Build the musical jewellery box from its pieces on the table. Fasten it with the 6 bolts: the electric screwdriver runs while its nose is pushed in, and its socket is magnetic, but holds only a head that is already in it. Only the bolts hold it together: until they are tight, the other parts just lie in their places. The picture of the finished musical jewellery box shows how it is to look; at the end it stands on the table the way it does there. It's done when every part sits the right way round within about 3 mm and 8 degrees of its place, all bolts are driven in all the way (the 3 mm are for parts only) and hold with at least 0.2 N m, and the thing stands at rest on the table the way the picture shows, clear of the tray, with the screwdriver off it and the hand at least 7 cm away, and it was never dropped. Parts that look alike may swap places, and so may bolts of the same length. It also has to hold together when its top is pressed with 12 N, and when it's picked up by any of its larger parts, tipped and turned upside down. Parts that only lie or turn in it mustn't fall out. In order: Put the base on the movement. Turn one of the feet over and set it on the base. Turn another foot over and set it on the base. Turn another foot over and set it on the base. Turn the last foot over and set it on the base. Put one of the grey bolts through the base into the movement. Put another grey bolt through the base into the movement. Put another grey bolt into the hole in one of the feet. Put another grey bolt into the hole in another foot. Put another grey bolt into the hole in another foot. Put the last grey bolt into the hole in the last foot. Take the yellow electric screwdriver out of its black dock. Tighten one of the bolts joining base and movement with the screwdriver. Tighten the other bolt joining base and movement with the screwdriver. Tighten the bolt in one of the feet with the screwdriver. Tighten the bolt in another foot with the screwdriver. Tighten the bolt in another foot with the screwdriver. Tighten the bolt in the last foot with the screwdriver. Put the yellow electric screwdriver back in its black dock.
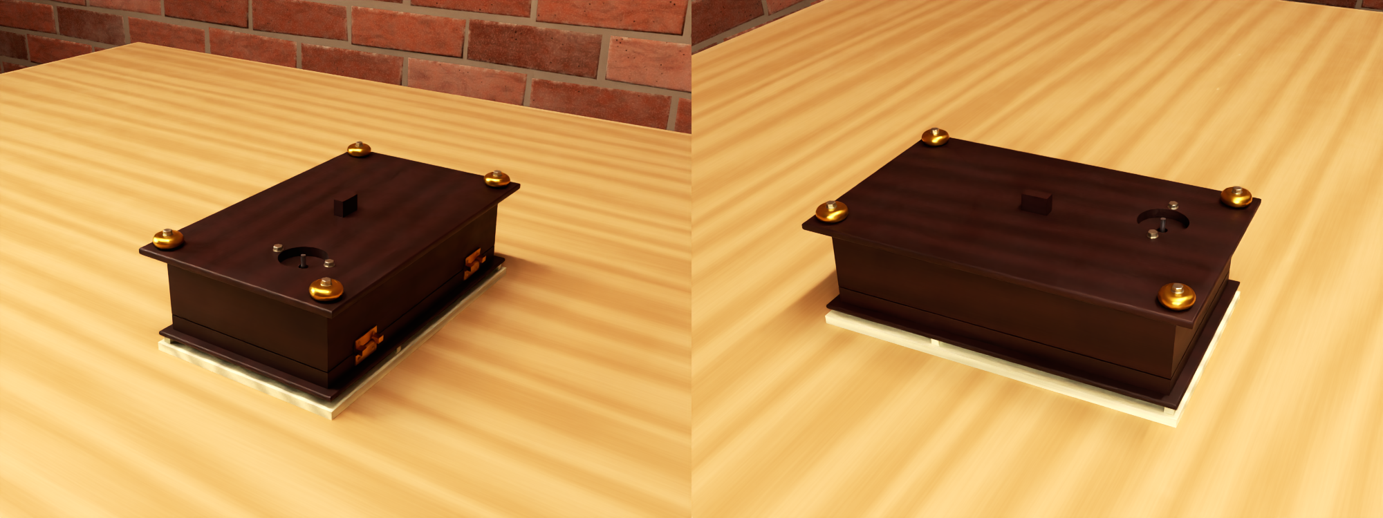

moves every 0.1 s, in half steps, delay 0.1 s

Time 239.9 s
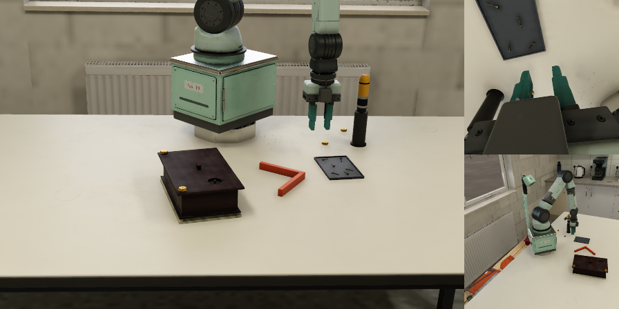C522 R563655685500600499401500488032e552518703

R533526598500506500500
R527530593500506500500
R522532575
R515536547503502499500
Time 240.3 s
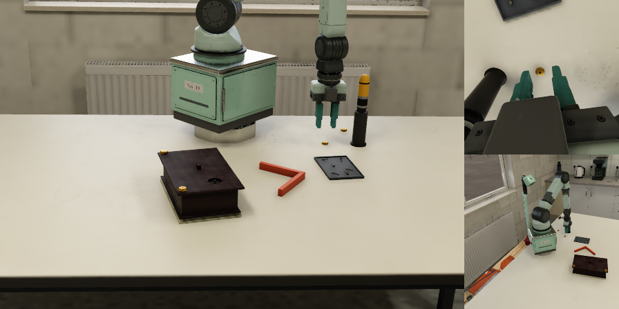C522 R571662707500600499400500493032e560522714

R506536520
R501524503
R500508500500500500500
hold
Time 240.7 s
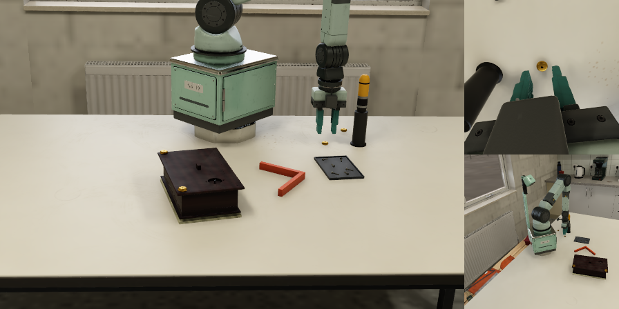C522 R573668712500600500400500494032e564528711

hold
hold
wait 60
R500500500506500501500
R500502500515500501500
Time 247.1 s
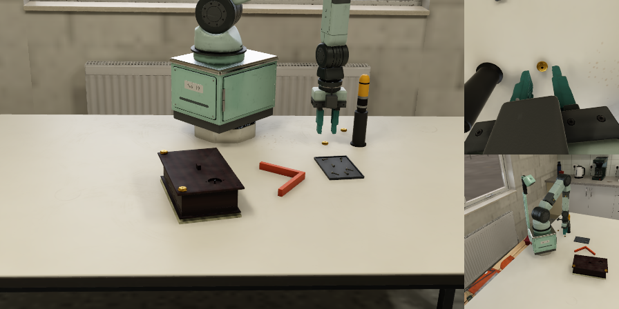C522 R573668712500600500400500494032e564528712

R500502500523500502500
R500502500530500501500
R500504500535500501500e489518435
R500504500539500503500
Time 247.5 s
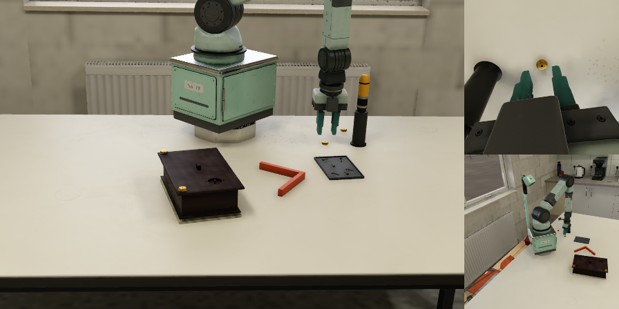C522 R573668712499599515400500494032e562529702

R499504502539500503500
R498504499539500503500
R499506497539500501500
R501506498539500503500
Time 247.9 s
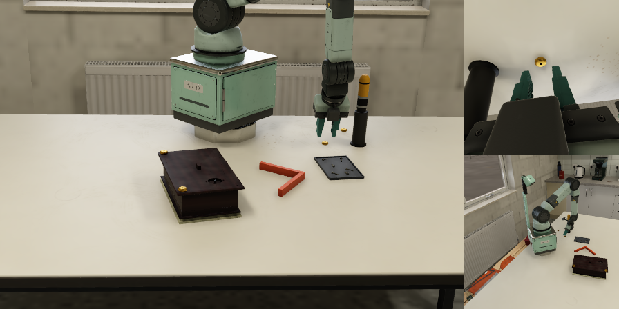C522 R573669712497591542400500494032e561535690

R500504500539500503500
R500504500539500503500
R500506500539500503500
R498506499539500503500
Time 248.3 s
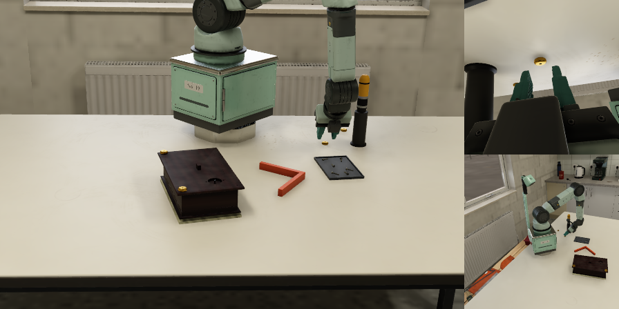C522 R573670712496576565400500494032e560546679

R498506499537502502500
R501504498535502501500
R501508503528500502500
R500512509520500501500
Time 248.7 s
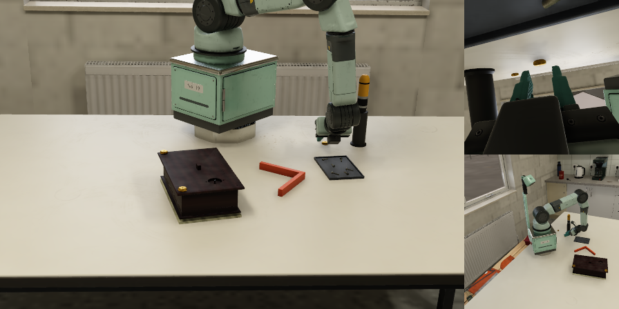C522 R573671711495555583400500494032e559559670

R498514513511500501500
R498516513
hold
R500504504
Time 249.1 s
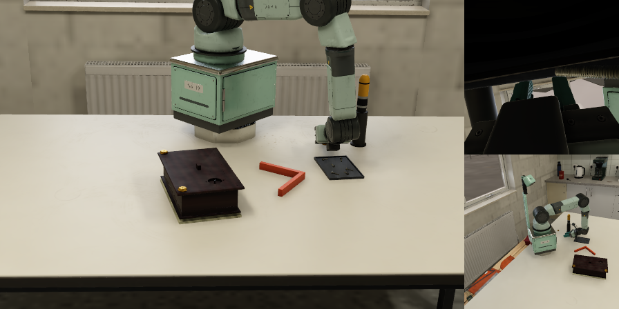C522 R572674714495547588400500494032e559567668

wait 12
R499502502
hold
R499500502500500500497
hold
hold
R500500500500500500497
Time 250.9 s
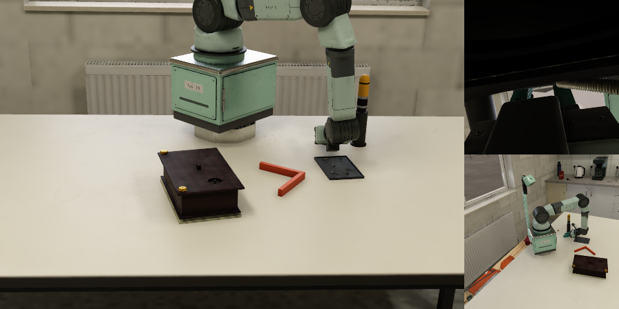C522 R572674714495547588400500494032e559567668

hold
R501500498500500500497
hold
R498500499500500500497
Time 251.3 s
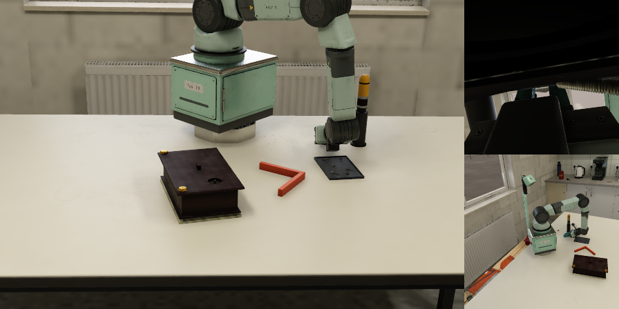C522 R572674714495547588400500494023e559567668

hold
R500500500500500500497
hold
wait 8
R500500500498500499500
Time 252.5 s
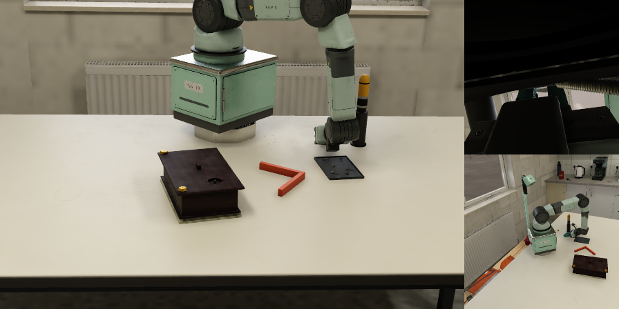C522 R572674714495547588400500494020e559567668

R499500502489500499500
R501498503480500499500
R501496503472500498500
R501496503468500498500
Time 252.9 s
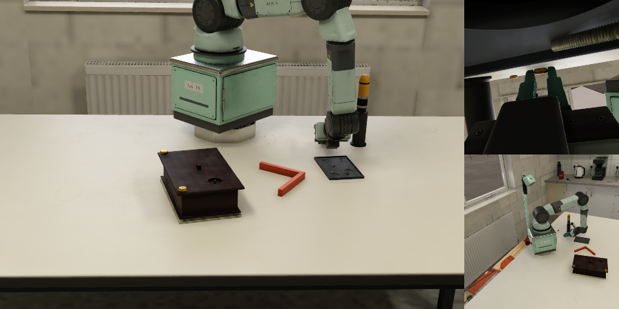C522 R572674714495555583400500494020e560563669

R499494502463500498500
R499496502461500497500
R501498503461500497500
R501500503461500497500
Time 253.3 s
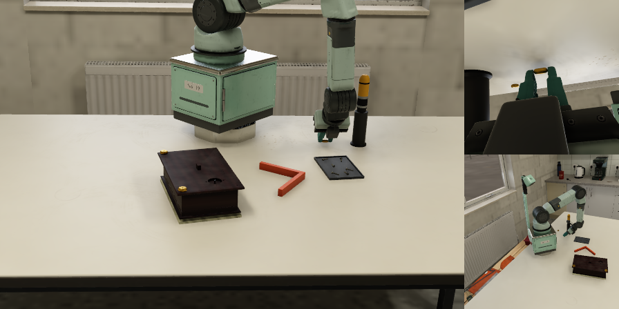C522 R572673715496575566400500494020e561550677

R500502500461500499500
R500502500461500499500
R500502500461500497500
R500502500460500496500
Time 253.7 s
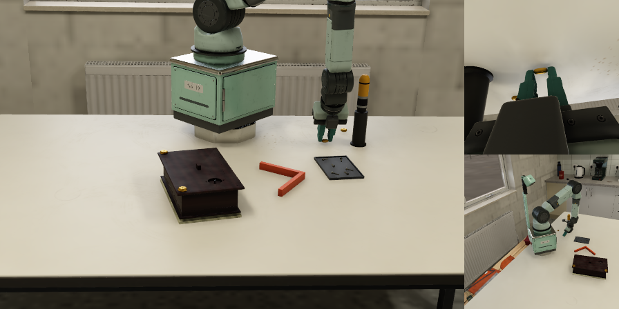C522 R572674715497589545400500494020e562540687

R500504500461500497500
R499504502461500497500
R500502500461500497500
R500502500461498499500
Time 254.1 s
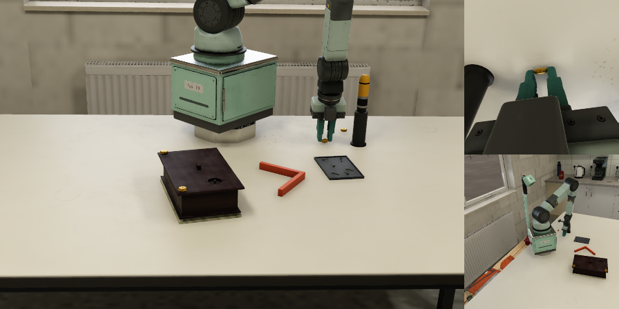C522 R572674715500599515400501494020e564536695

R500504500461500499500
R500504500461500497500
R500502500466500497500
R502502501470500499500
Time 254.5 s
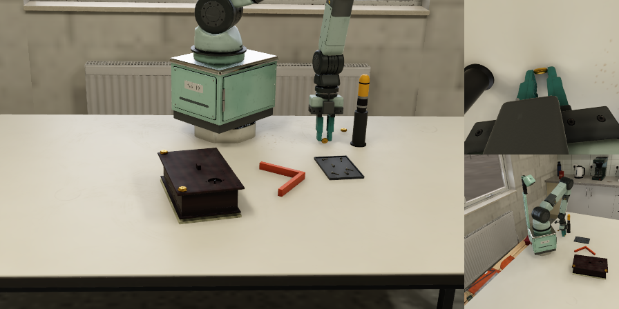C522 R572675715501599487400500494020e569536708

R500504500477500498500
R500504500487500498500
R499504502500500500500
R501504507508500502500
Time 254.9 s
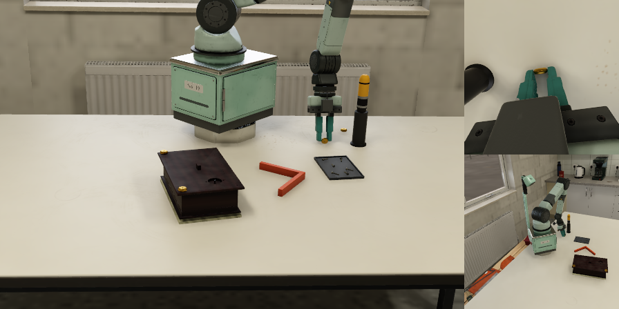C522 R572676715502596474400500494020e572538718

R499504511517500501500
R500504513524500500500
R498504513528500502496
R498504513526500501508
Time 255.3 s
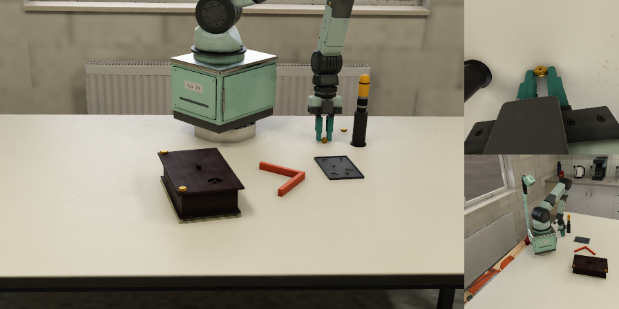C522 R572676717501599486400500494020e571538712

R499504511521500501500
R498504508515500501500
R500502504
R500500500502500501514
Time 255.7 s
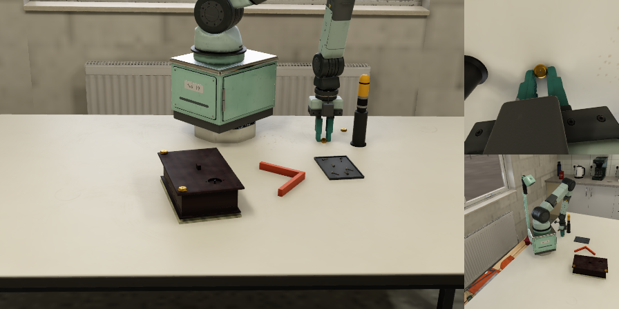C522 R572677719500600499400500494020e569538703

R500500500500500500511
R500500500500500500500
hold
hold
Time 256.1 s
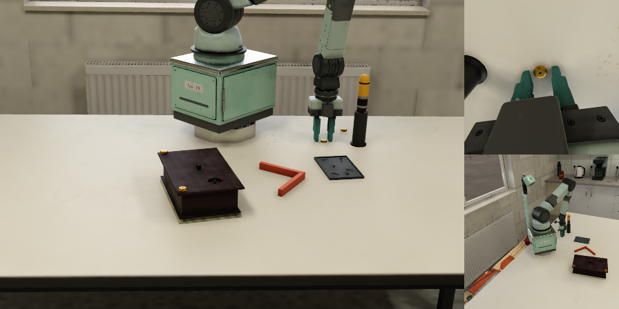C522 R572677719500600500400500494031e569538703

hold
R499500497
R500500491
R502500486
R502500486
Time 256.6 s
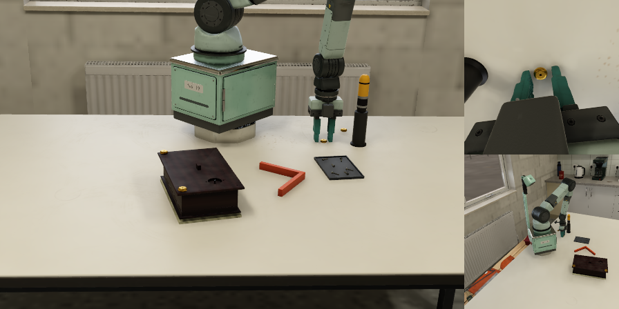C522 R572677718500600500400500494031e568538703

R501500489
hold
hold
hold
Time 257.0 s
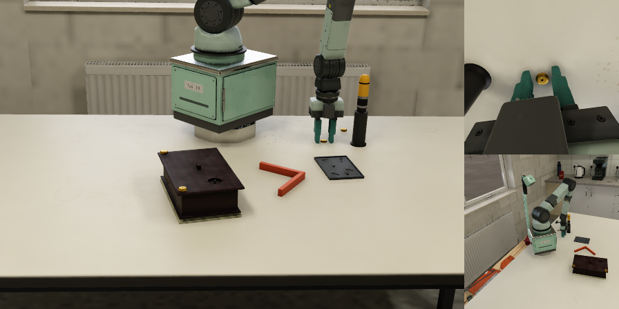C522 R572677716500600500400500494031e568538702

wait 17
R501502498
hold
R500500500500500500494
hold
hold
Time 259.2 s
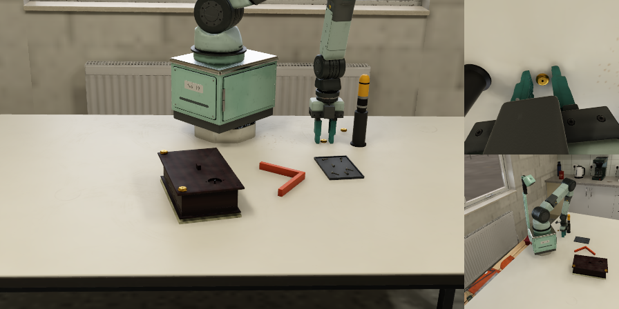C522 R572677716500600500400500494031e568538702

R500500500500500500494
hold
R500500500500500500494
hold
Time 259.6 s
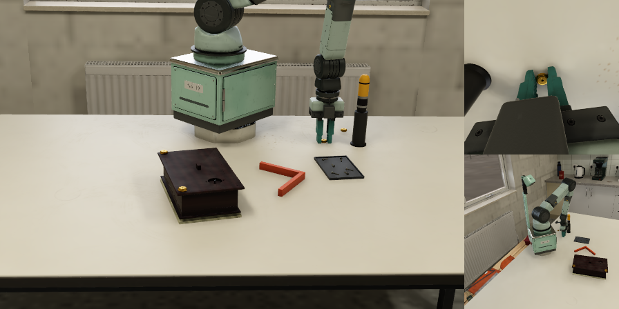C522 R572677716500600500400500494020e568538702

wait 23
R500490500
R501472498
R492460485500498500500
R477460460500492500500
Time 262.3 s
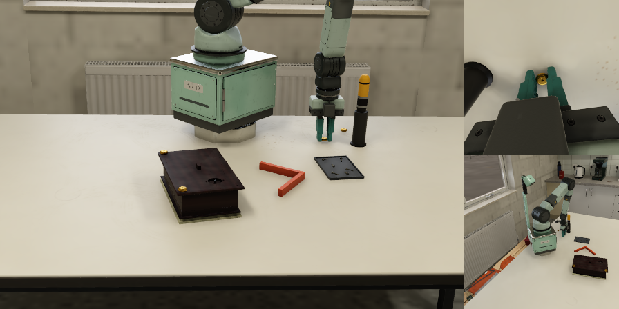C522 R572676716500600500400500494019e567535704

R462468435500486500500
R454476416500484500500
R452482411499484502500
R448484409499482502500
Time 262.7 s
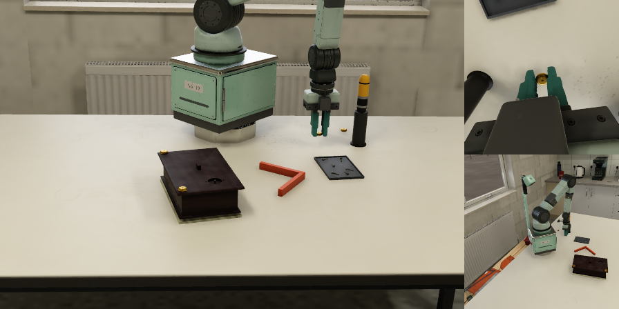C522 R566667704501600500401501485019e559527697

R451484412500482500500
R453484409500482500500
R454486410500482500500
R453486409500482500500
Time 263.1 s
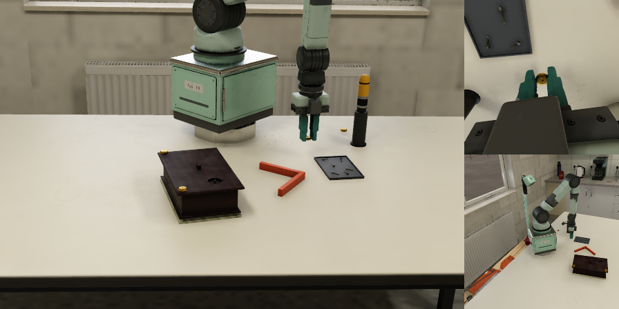C522 R556664687501600500403501474019e548524685

R451488408499484502500
R452488411499484502500
R453486409500484500500
R454486407500482500500
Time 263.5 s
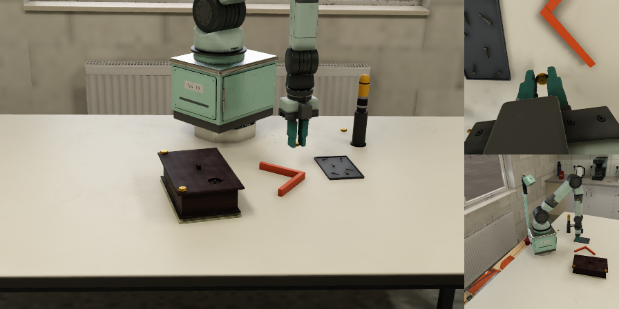C522 R545661665500600500408500461019e538522677

R454486410500482500500
R452486406500482500500
R452484406498482499500
R452482406497484501500e464506474
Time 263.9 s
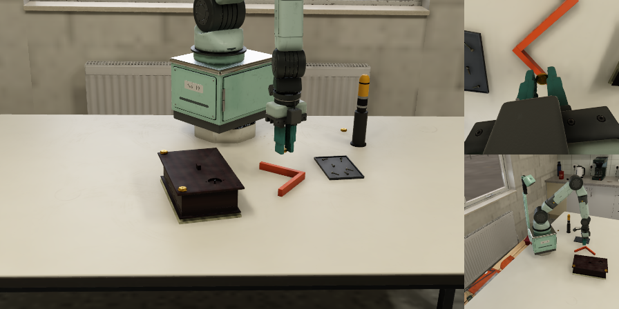C522 R535658646500600500414501449019e528522670

R451482408499484502500
R450482410500482500500
R448482409500482500500
R449482411500484500500
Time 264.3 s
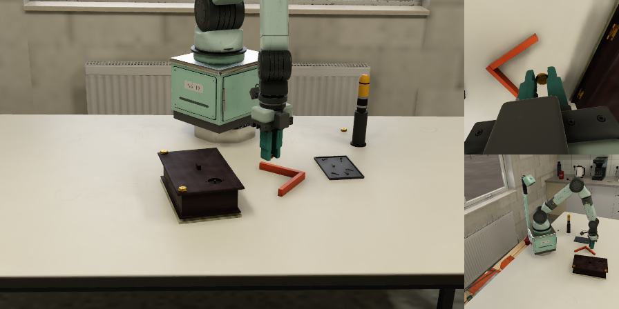C522 R525654626500600500421500438019e519523664

R448482409500482500500
R449480407498482499500
R452484411498484499500e469528472
R459488423499486502500
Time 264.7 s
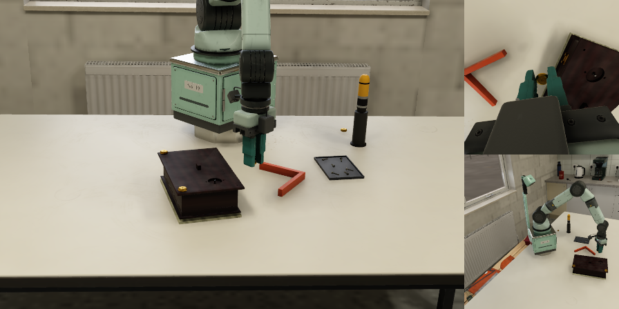C522 R514650607500600500430500429019e510527657

R467498440499488502500
R480510464500492500500
R493516483
R498512495
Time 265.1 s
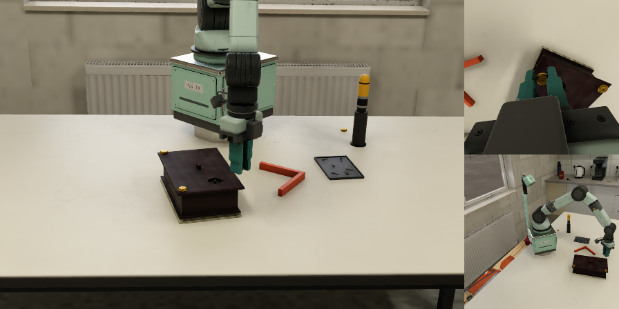C522 R507649595500600500436500423019e506533652

R501504498
hold
hold
hold
hold
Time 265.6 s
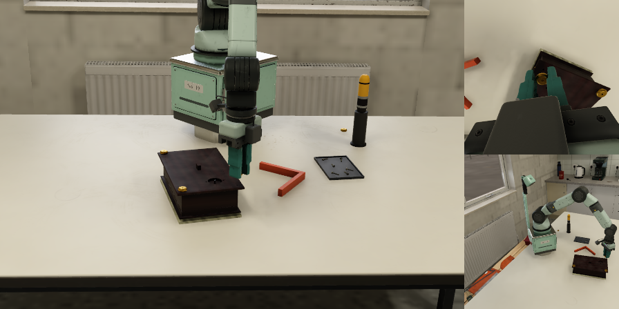C522 R507651594500600500436500423019e505535651

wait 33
R500504500500500500490
R498516499
R498526499
R498528499
R499520497
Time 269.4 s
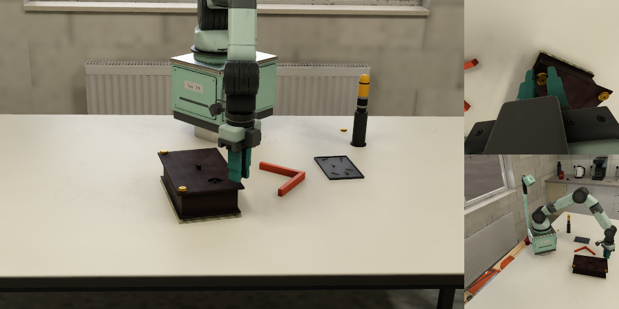C522 R506654594500600500436500423019e505537650

R499514497
R501508498
R500504500
R500504500500500500515
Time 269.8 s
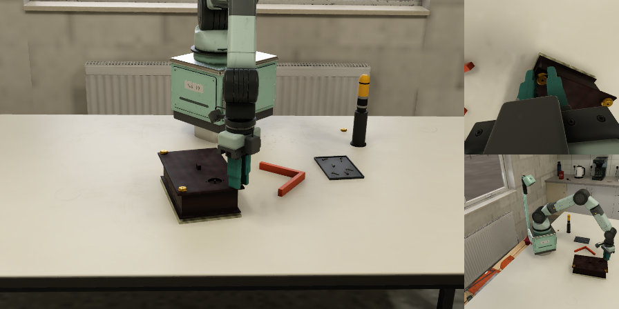C522 R506657593500600500436500423019e505539649

R500504500500500500508
hold
hold
hold
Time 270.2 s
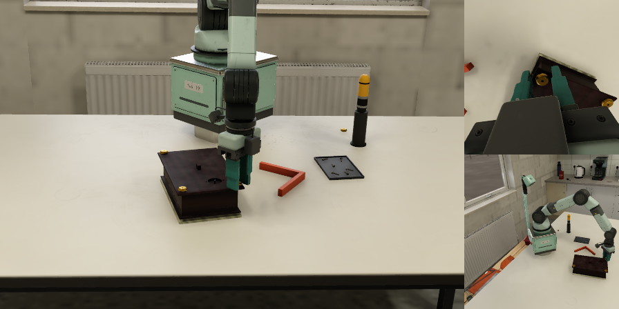C522 R506658593500600500436500423031e505539648

hold
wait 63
R501492503
R505474509
R514460522500500500505
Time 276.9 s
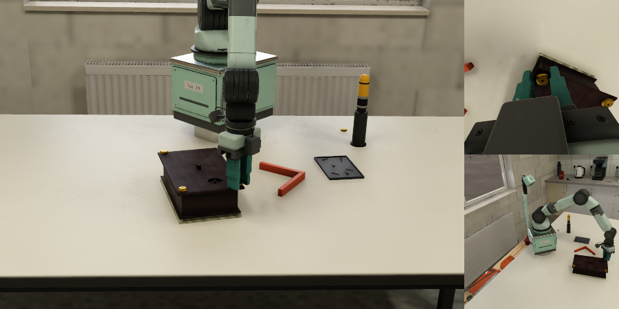C522 R506658593500600500436500423027e505539649

R529456547
R540458570500498500500
R544454583
R544454585
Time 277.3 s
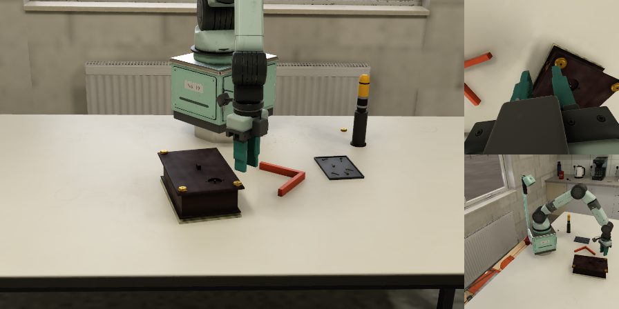C522 R512649603500600500437500423032e508528656

R546456589
R547466587
R552476587
R554480590
